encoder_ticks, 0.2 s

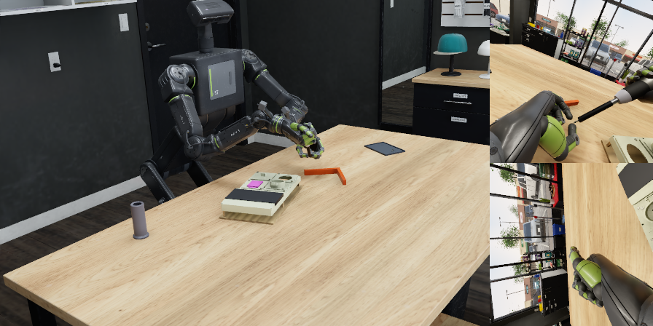R joints 38 17 -17 88 11 -40 147, 716 -193 230, 79 55 27, 57 -52 -63, 0, tips 54 100 77, 22 32 65, 5 28 63, -11 27 62, -27 37 70. L joints 49 10 -69 85 -8 -56 131, 603 -99 68, 46 -71 -54, -86 -51 -6, 1, tips 18 -35 106, 18 -59 108, 6 -43 74, -10 -41 65, -22 -39 59. Torso joints 338. Base. Camera 1712 -1724 731, -62 71 -32, 76 64 -6
2480,2244,1852,3049,2173,1590,3722,0,54,100,77,22,32,65,5,28,63,-11,27,62,-27,37,70,2608,2160,1261,3021,1954,1410,3536,1,18,-35,106,18,-59,108,6,-43,74,-10,-41,65,-22,-39,59,338,0,0,2048

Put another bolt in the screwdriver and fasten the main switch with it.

2483,2247,1852,3050,2178,1584,3721,0,54,100,77,22,35,62,5,33,58,-12,30,57,-27,37,68,2607,2162,1262,3023,1955,1410,3536,1,18,-35,106,18,-59,108,6,-43,75,-10,-40,66,-22,-39,60,338,0,0,2048
